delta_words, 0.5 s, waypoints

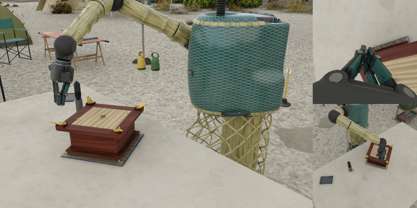R -416 435 1143, -20 97 -11, 79 23 57, 6. Base. Camera 661, 0 37 93, 100 1 0

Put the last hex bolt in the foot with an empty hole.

R right 11 down 39 near 42 tipnear 4 ccw 6 tipright 1 close 6 B500500500
